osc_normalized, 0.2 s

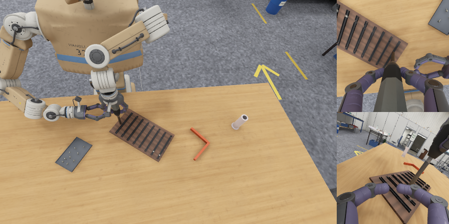R 321 -11 851, 3 99 -15, 92 3 38, 11, tips 0 -14 130, 0 14 131. L 385 47 955, -5 3 -100, -15 -99 -2, 23, tips 0 19 145, 0 -21 146. Base. Camera 785 117 1637, -46 21 -86, 20 97 12

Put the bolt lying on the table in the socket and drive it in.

[0.014, -0.092, 0.016, -0.139, -0.419, 0.074, 0.83, 0.000, 0.000, 0.000, 0.000, 0.000, 0.000, 0.093, 0.029, -0.079, 0.000, 0.000, 0.000, 0.87, 0.000, 0.000, 0.000, 0.000, 0.000, 0.000, 0.000, 0.000, 0.000]
